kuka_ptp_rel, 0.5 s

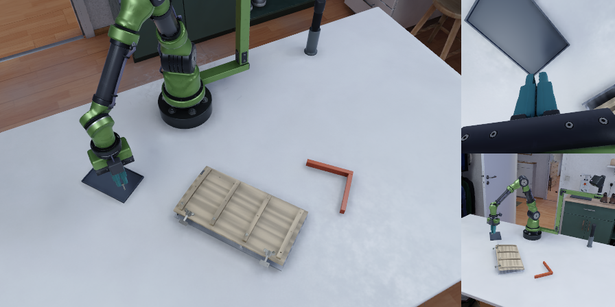R joints 35 17 -20 122 -1 47 -76, 217 -270 76, 5 -1 -100, -3 100 -1, 6. Camera 854 -260 967, -53 26 -81, 45 90 0

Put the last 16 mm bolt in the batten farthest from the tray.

PTP_REL {A1 -20.06, A2 5.80, A3 -4.27, A4 -11.96, A5 -6.85, A6 18.92, A7 52.74}
GRIP(0.1)
